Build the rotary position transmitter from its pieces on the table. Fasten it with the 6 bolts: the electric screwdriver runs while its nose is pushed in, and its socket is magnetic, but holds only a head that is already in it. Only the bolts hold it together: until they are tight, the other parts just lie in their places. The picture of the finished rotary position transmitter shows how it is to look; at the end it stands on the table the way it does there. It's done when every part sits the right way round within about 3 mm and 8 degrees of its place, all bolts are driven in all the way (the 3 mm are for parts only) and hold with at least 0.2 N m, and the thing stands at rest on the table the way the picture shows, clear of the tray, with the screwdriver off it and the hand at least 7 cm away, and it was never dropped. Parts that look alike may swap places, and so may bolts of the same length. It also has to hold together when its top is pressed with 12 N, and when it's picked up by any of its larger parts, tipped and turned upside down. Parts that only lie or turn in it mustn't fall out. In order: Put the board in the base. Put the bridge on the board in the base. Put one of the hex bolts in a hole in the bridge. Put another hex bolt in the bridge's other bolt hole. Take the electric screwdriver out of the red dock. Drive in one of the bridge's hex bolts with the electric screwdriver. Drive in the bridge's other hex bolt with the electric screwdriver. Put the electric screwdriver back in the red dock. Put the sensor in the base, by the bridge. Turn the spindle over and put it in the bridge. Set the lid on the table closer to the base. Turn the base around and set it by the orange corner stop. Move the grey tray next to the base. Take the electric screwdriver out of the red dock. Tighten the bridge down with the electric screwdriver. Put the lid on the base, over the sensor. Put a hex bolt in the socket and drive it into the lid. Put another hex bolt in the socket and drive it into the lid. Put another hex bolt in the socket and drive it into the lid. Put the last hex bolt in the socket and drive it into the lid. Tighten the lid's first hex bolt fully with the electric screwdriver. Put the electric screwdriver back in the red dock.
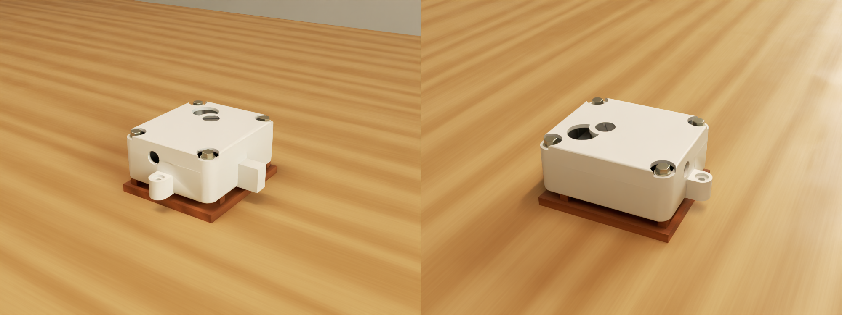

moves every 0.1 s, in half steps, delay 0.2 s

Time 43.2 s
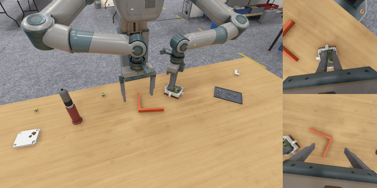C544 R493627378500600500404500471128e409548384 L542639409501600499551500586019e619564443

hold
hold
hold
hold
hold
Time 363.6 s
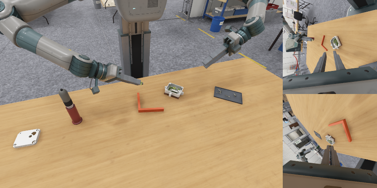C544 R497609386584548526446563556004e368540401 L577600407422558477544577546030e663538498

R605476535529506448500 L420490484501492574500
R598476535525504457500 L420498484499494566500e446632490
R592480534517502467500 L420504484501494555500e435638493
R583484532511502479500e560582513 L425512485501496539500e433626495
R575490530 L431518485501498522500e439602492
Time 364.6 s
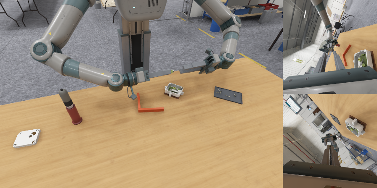C544 R533602398596500529478564574004e390578404 L547602400404500471485586548030e645579496

hold
R499498502
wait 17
R498498500489500496500 L496498501512500506500
R500498500471500490500e503528522 L490498500534500513500e489514498
R500498500454500486500e507544537 L485498499554500518500e482524502
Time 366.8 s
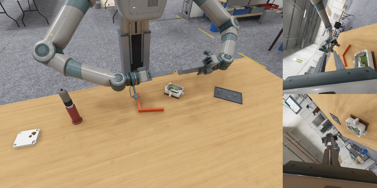C544 R535602398596500529477564574004e392579403 L546603400404500471486586548030e643582496

R500500500447500484500e509556547 L481496498564500520500e474532504
R498500500443502483500e512556551 L478496495560500519500e474532502
R500500500444502482500e514558552 L472496494551500515500
R500500500456502486500e514546542 L470498493533498511500
R500498500473500492500 L470496493518498506500
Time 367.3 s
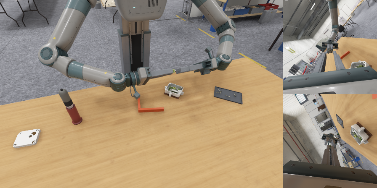C544 R535602398596500529483582555004e393587410 L544603399404500471478566571030e639586496

L476498495
R498498500 L485498497502500500470
hold
L499498502
hold
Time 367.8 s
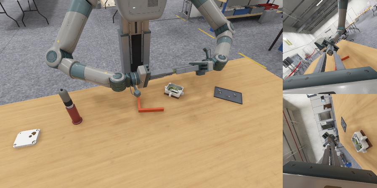C544 R535602398596500529490594534004e395593415 L538602398405499470474550583022e637588494

hold
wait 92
L500498500499500502514
L500498500499500502510
hold
L499498502500500500500
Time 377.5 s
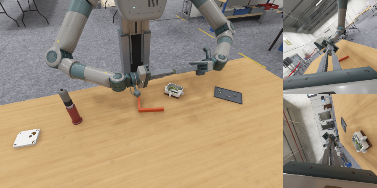C544 R535602397596500529490594534004e395593415 L538602398405500470474550583018e637588494

hold
hold
L499500502
L498502500
L500504500
L500504498
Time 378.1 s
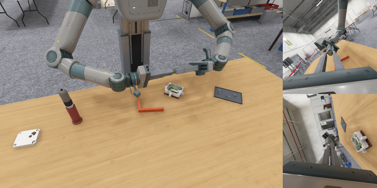C544 R535602398596500529490594534004e394593415 L538602398405499470474550583026e637588494

hold
hold
hold
L499500502500500500474
hold
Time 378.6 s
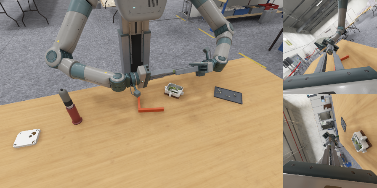C544 R535602398596500529490594534004e394593415 L538603397405499470474550583026e637589493

hold
hold
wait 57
R499498502500500500518
hold
hold
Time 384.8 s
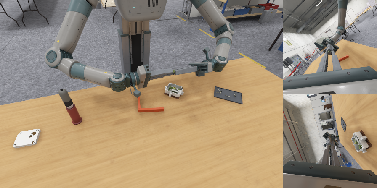C544 R535602397596500529490594534004e394593415 L538603397404499470474550583016e637589493

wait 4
R485498495e497510515
R462498488e489516531 L500498502
R433502479497500503500e472510539 L512500506500500498500
R411506471494500510500 L527504512499500494500
R409510470485498524500 L536516514499500478500
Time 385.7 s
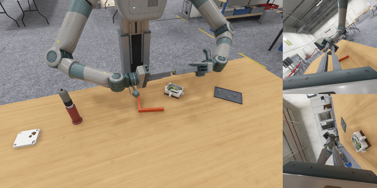C544 R533602397596500529490593534022e394594417 L538603397405499470474550583016e637589493

R420514474475498543500 L532526515498500457500
R435518478468496557500 L526534513496500437500
R444520478464494564500 L521536511495502427500
R448522479462492566500 L519534510494504423500
R449524477462492566500 L519532510496508423500e541394431
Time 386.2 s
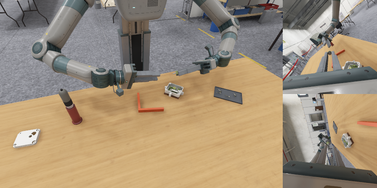C544 R518604391594518529474593525022e381581415 L543607399405513470481554582016e644579494

R449526477464490568500 L517532510496510423500
R451530474464490568500 L516532509498512422500
R453532474467488569500 L516534507501512424500
R457532473467486569500 L515534503501512424500
R459532475471484568500 L513536503503514423500
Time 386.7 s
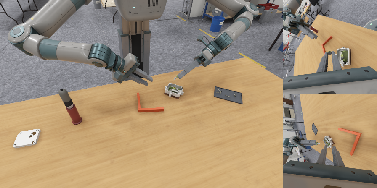C544 R506610386568570521429570497022e379561400 L546615402428564474521557580016e653559481

R460534479471484568500 L513536503505516423500
R463538482474484566500 L512540506506516431500e434492374
R467542483478486563500e607486440 L510542506507514441500
R474544487483488551500 L506544507505510458500
R481544490490492535500 L503540505
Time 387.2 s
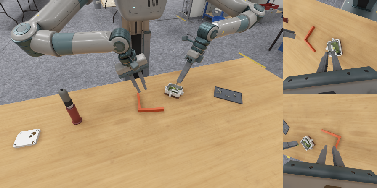C544 R497618381525596508406526477022e396555386 L549623402468593481555534576016e644556457

R489534496494494520500 L503530503
R494518499
hold
hold
hold
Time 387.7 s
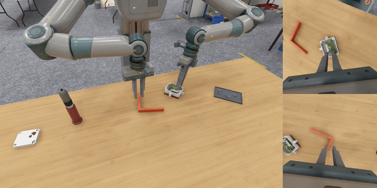C544 R493626379500600501405501470022e408555380 L550631403485598484563521575016e637558448

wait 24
L501500504502500500500
L503502503
hold
hold
L500502502
